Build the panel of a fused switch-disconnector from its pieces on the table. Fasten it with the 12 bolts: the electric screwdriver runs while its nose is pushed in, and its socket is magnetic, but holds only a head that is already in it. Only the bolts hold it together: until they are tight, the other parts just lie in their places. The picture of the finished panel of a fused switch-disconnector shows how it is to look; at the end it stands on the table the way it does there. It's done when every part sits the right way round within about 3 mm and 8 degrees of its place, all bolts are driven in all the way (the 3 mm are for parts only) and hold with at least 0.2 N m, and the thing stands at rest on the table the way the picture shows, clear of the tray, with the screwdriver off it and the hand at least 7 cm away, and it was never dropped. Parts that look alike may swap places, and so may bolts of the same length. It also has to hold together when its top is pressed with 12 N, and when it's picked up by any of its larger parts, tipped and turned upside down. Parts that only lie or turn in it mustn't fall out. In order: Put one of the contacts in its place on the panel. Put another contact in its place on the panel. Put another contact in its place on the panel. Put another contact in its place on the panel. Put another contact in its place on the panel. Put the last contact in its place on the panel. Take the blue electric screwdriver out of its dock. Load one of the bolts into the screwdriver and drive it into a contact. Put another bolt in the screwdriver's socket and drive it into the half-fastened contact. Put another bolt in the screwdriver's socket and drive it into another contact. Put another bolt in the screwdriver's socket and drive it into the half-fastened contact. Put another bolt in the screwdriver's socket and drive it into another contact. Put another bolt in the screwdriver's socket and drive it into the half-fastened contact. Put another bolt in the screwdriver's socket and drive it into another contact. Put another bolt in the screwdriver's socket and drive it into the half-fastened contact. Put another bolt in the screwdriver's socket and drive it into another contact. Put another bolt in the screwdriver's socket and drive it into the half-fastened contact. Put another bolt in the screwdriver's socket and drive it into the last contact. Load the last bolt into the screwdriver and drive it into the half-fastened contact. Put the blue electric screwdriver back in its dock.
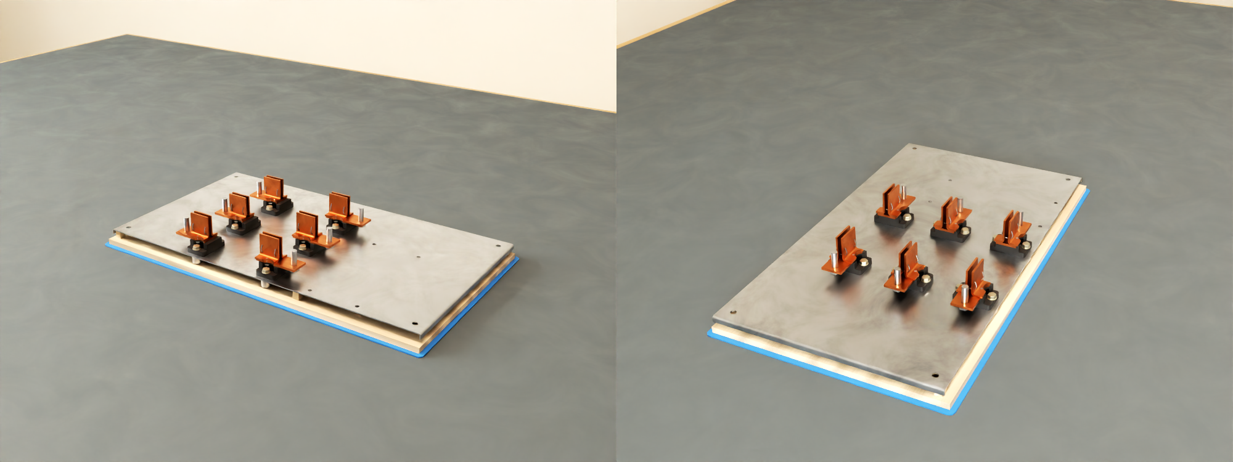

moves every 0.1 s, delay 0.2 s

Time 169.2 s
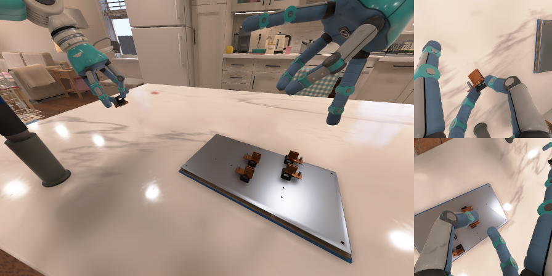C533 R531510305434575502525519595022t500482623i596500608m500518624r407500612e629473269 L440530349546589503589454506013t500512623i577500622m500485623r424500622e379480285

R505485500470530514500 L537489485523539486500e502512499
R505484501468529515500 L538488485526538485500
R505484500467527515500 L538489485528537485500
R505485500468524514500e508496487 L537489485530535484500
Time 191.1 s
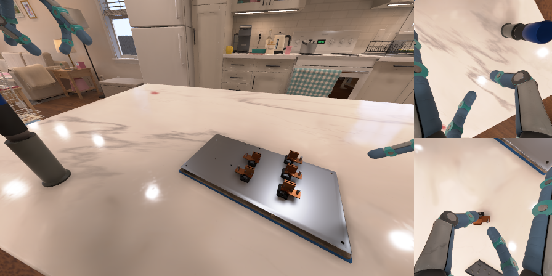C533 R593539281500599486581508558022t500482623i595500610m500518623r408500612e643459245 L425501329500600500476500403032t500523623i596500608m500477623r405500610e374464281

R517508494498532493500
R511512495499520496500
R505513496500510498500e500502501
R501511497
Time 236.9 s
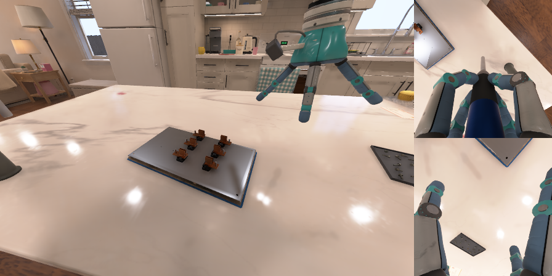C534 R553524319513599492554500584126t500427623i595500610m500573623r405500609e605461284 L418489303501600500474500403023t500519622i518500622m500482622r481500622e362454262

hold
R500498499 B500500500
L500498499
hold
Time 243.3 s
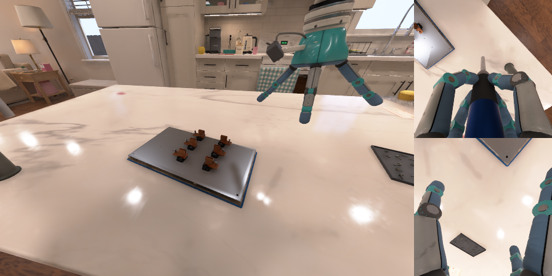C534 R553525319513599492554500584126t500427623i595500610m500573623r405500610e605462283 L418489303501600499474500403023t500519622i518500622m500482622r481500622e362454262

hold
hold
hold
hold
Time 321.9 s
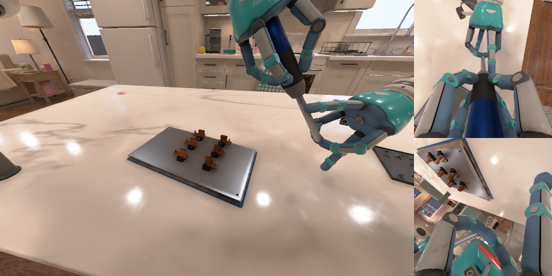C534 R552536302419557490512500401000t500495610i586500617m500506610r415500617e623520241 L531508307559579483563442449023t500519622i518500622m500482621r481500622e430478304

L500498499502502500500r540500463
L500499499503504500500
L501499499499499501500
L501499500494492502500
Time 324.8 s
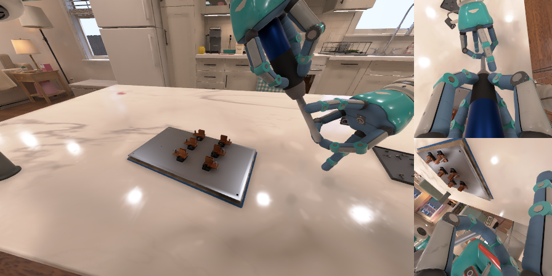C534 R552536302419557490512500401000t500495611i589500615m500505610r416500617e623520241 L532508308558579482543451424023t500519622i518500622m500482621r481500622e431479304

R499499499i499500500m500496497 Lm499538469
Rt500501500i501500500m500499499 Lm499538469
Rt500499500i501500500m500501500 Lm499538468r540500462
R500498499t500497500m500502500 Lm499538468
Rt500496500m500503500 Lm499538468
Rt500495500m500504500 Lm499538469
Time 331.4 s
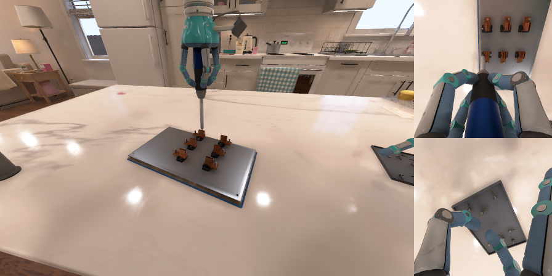C534 R624552303500600500525500597012t500487611i594500610m500513611r405500610e642490234 L496519344501600499533499406023t500519622i518500622m500482621r481500622e436466305

Lm499538469
Lm499538469
Lm499538469
Li461499467m499538469
Li461499467m499538469
Li461499467m499538469
Li461499467m499538469
Li461499467m499538469
Li461499467m498538469
Li461499467m498538469
Li461499467m498538469
Li461499467m498538469
Li461499467m498538469
Li461499467m498538469
Li461499467m498538469
Li461499467m498538469
Li461499467m498538469
Li461499467m498538469
Li461499467m498538469
Li461499467m498538469
Li461499467m498538469
Li461499467m498538469
Li461499467m498538469
Li461499467m498538469
Li461499467m498538469
Li461499467m498538469
Li461499467m498538469
Li461499467m498538469
Li461499467m498538469r540499461
Li461499467m498538469r540499461
Li461499467m498538469r540499461
Li461499467m498538469r540499461
Li461499467m498538469r540499461
Li461499467m498538469r540499461
Li461499467m498538469r540499461
Li461499467m498538469r540499461
Li461499467m498538469r540499461
Lt500473482i461499467m498538469r540499461
Li461499467m498538469r540499461
Li461499467m498538469r540499461
Li461499467m498538469r540499461
Li461499467m498538469r540499461
Li461499467m498538469r540499461
Li461499467m498538469r540499461
Lm498538470r540499461
Lm498538470r540499461
Li461499467m498538469r540499461
R500499499 Li461499467m498538469r540499461
R499504500500501500500 L499500499i461499467m498538469r540499461
R499510500 L499503499i461499467m498538469r540499461
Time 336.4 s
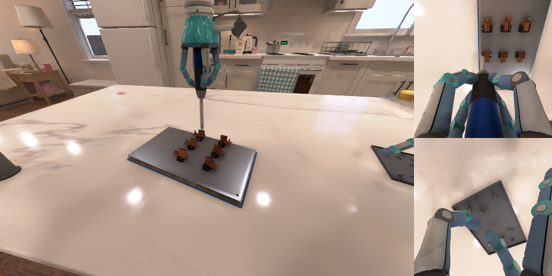C534 R624552303500600500525500597012t500487611i594500610m500513611r405500610e642490234 L496519344501600499533499406023t500519622i518500622m500482622r481500622e436466305

R498516500500501500500 L500504499i461499467m498538469r540499461
R499519500501502500500 L500503499500501500500i461499467m498538469r540499461
R499517499 L500502499i461499467m498538469r540499461
R499513499 L500501499i461499467m498538469r540499461
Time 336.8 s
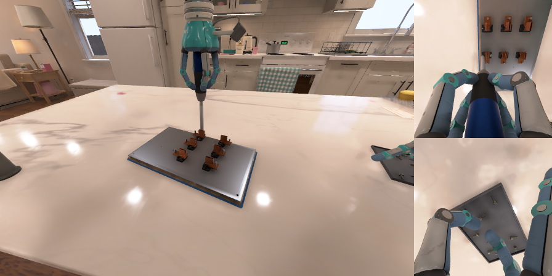C534 R623559304500600500527500596012t500487611i594500610m500513611r405500610e641494235 L496521344501600499532499405023t500519622i518500622m500482622r481500622e436467305

R500507499 Li461499467m498538469r540499461
R500503499 L500499499i461499467m498538469r540499461
L500498499i461499467m498538469r540499461
R499500499 Li461499467m498538469r540499461
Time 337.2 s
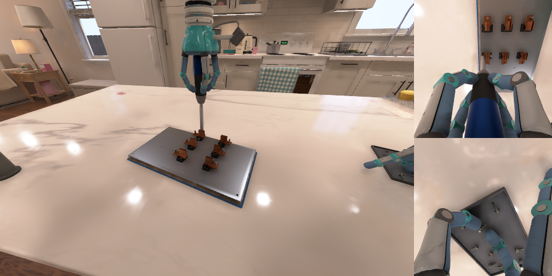C534 R623563304500600500527499596012t500487611i594500610m500513611r405500610e640496235 L496522344501600499532499405023t500519622i518500622m500482622r481500622e436468305

L500499499i461499467m498538469r540499461
Li461499467m498538469r540499461
L500499498i461499467m498538469r540499461
Li461499467m498538469r540499461
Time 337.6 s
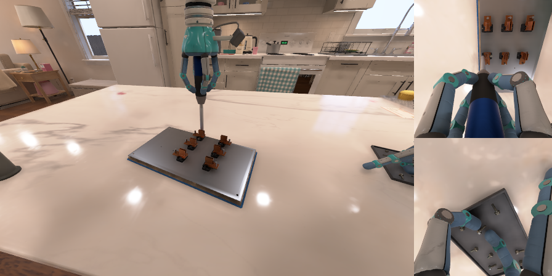C534 R623563304500600501527499596012t500487611i594500610m500513611r405500610e640497235 L496523344501600499532499405023t500519622i518500622m500482622r481500622e436468305

L500498499i461499467m498538469r540499461
Li461499467m498538469r540499461
Li461499467m498538469r540499461
Li461499467m498538469r540499461
Li461499467m498538469r540499461
Li461499467m498538469r540499461
Li461499467m498538469r540499461
Li461499467m498538469
Li461499467m498538469
Li461499467m498538469
Li461499467m498538469
R500500499 Li461499467m498538469
R500501499 Li461499467m498538469
R500502499 Li461499467m498538469
Rt500502501m500498501 Li461499467m498538469
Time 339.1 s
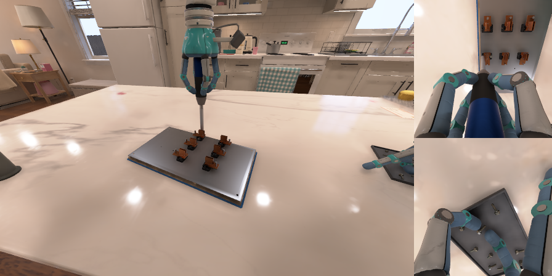C534 R623564304500600501527499596011t500487610i594500610m500512610r405500610e640497235 L496523344501600499532499405023t500519622i518500622m500482622r481500622e436468305

R500502499t500504501m500496501 Li461499467m498538469
Rt500504501m500496501 Li461499467m498538469
R500502498t500504501m500496501 Li461499467m498538469
Rt500504501m500496501 Li461499467m498538469
R500502498t500504501m500496501 Li461499467m498538469
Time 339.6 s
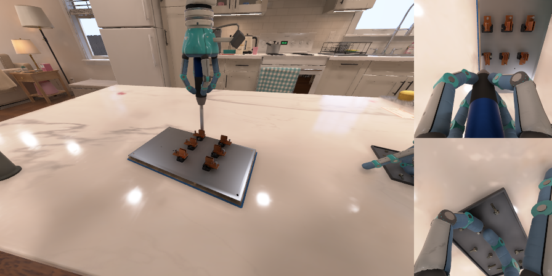C534 R623564304500600501527499596003t500492610i594500610m500508610r405500610e640497235 L496523344501600499532499405023t500519622i518500622m500482622r481500622e436468305

Rt500499500i502500498m500500501 Li461499467m498538469
R500503498499500500500t500501499i501500499m500497498r499500499 Li461499467m498538469
Rt500502498i499500501m500496496r502500501 Li461499467m498538469
Ri498500502m500496498r503500502 Li461499467m498538469
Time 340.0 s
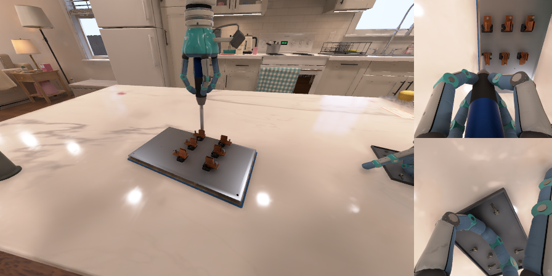C534 R623564304500600501527499596000t500494610i594500610m500506610r405500610e640497235 L496523344501600499532499405023t500519622i518500622m500482622r481500622e436468305

Ri497500502r503500502 L500497499i461499467m498538469
Ri497500502m500496498r501500501 Li461499467m498538469
Ri497500502m500495498r501500501 Li461499467m498538469
Ri495500504r502500501 L500498499i461499467m498538469
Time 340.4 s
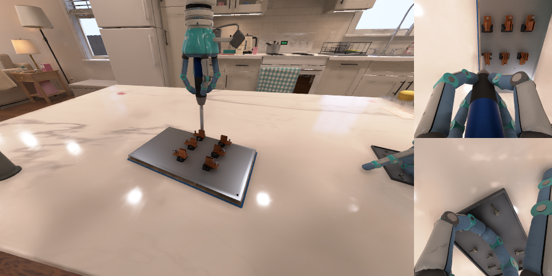C534 R623564304501600500527499596000t500494610i591500613m500506610r410500614e640497235 L496523344501600499532499405023t500519622i518500622m500482622r481500622e436468305

Ri494500504 L500499499i461499467m498538469
L500501499i461499467m498538469
R500503498i496500502r506500504 L501502499i461499467m498538469
R500504498t500503498i494500504 L501502499i461499467m498538469
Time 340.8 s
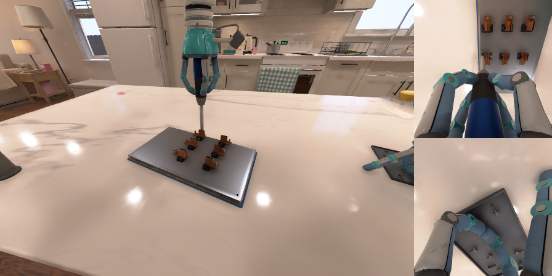C534 R623564304500600501527499596000t500494610i589500614m500506610r410500614e640497235 L496524344501600499532499405023t500519622i518500622m500482622r481500622e436469305

L500502499i461499467m498538469
L500503500i461499467m498538469
Li461499467m498538469
R500502498m500495497 Li461499467m498538469
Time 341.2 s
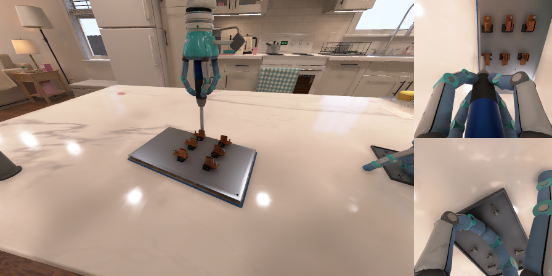C534 R623564304500600501527499596000t500494610i589500614m500506610r411500614e640497235 L496525344501600499532499405023t500519622i518500622m500482621r481500622e436469305

R500499498t500504498m500494496 L500502499i461499467m498538469
R500497498t500505497m500493495 Li461499467m498538469
R501494498i494500504r506500504 Li461499467m498538469
R501494499i494500504r506500504 Li461499467m498538469
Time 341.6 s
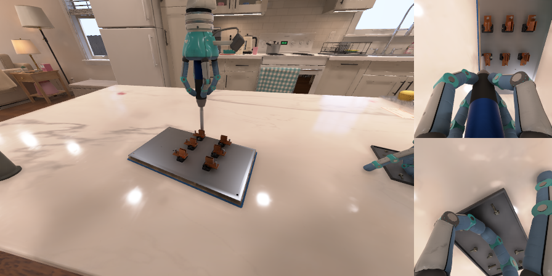C534 R623563304500600500527500596000t500495610i587500616m500506610r413500616e640497235 L496525344501600499532499405023t500519622i518500622m500482621r481500622e436469305

R500495500i494500503r506500503 Li461499467m498538469
Rr505500503 Li461499467m498538469
Ri497500501 L500502499i461499467m498538469
R500498499i496500502r504500502 Li461499467m498538469
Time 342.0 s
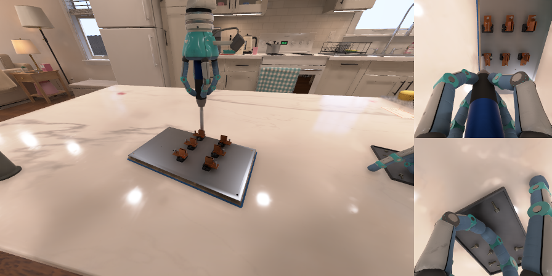C534 R623562304500600500527500596000t500495610i580500620m500506610r420500620e640496235 L496525344501600499532499405023t500519622i518500622m500482621r481500622e436469305

Rr502500501 Li461499467m498538469
Li461499467m498538469
Ri498500501r501500500 L500502499i461499467m498538469
Li461499467m498538469
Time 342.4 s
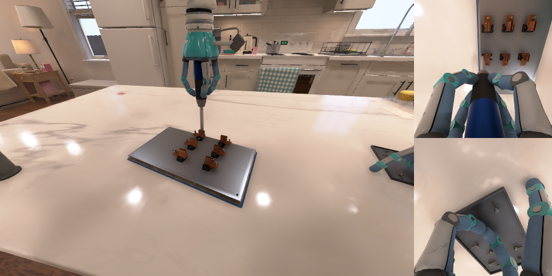C534 R623562304500600500527500596000t500495610i577500621m500506610r422500621e640496235 L496525344501600499532499405023t500519622i518500622m500482621r481500622e436469305

Li461499467m498538469
Rr502500501 Li461499467m498538469
Li461499467m498538469
Li461499467m498538469
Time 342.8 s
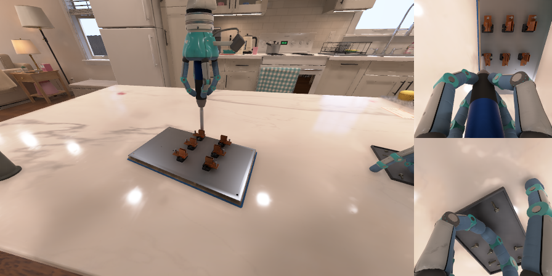C534 R623562304500600500527500596000t500495610i577500621m500506610r423500621e640496235 L496525344500600499532499405023t500519622i518500622m500482621r481500622e436469305

Li461499467m498538469
Li461499467m498538469
Li461499467m498538469
Li461499467m498538469
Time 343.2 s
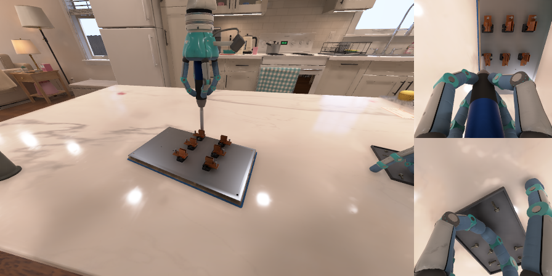C534 R623562304500600500527500596000t500495610i577500621m500506610r423500621e640496235 L496525344500600499532499405023t500519622i518500622m500482621r481500622e436469305

Li461499467m498538469
Li461499467m498538469
L499502499i461499467m498538469
R500498500 Li461499467m498538469
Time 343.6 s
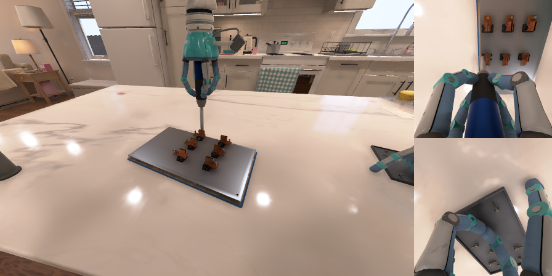C534 R623562304500600500527500596000t500495610i577500621m500506610r423500621e640496235 L496525344500600499532499405023t500519622i518500622m500482621r481500622e436469305

R500497500 Li461499467m498538469
R500496499 L500502499i461499467m498538469
R499495499 Li461499467m498538469
R499493499500501500500 L500503499i461499467m498538469
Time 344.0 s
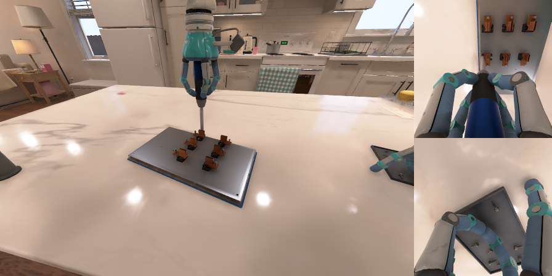C534 R623561304500600500527500596000t500495610i576500622m500506610r424500622e640496235 L496525344501600499532499405023t500519622i518500622m500482621r481500622e436469305

R498490500500502501500 Li461499467m498538469
R496488500500504501500 Li461499467m498538469
R493486500500506502500 L499502499i461499467m498538469
R490483500499507503500 Li461499467m498538469r540499460
